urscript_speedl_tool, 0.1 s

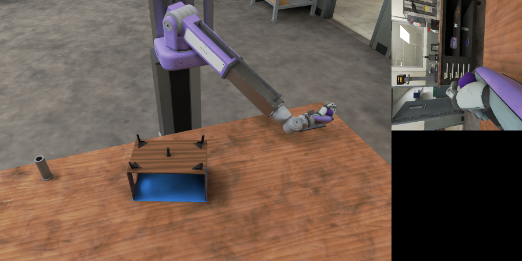R 600 881 1228, 50 -38 78, 82 49 -29, 0, tips 36 65 102, 19 31 74, 6 29 74, -8 26 69, -20 27 70. Base. Camera 1031, -2 64 77, 100 3 0

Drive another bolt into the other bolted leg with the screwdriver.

speedl(in_tool([-0.020, 0.036, -0.015, -0.09, 0.13, 0.20]), a=5)
rq_move(255)
set_thumb([0.000, 0.000, 0.000])
set_index([0.000, 0.000, 0.000])
set_middle([0.000, 0.000, 0.000])
set_ring([0.000, 0.000, 0.000])
set_little([0.000, 0.000, 0.000])
set_base([0.000, 0.000, 0.00])
